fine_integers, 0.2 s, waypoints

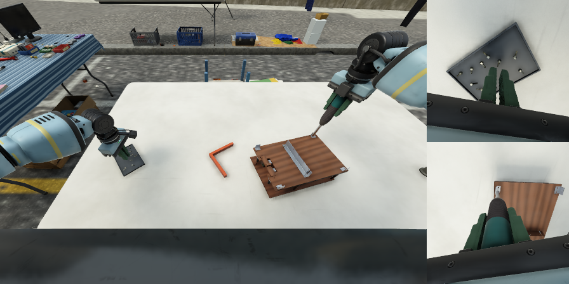R 603 -441 236, 0 -1 -100, -87 -50 0, 33. L 527 384 41, -1 0 -100, -99 12 1, 7. Base. Camera 159 0 603, 62 0 -78, 0 -100 0
60340,-44112,23594,27143,-15682,75,3265,52691,38416,4130,20753,-23526,-80,676,0,0,0

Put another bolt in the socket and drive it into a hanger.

60352,-44156,23005,27189,-15720,90,99,52725,38400,4116,20749,-23528,-87,838,7,-23,0
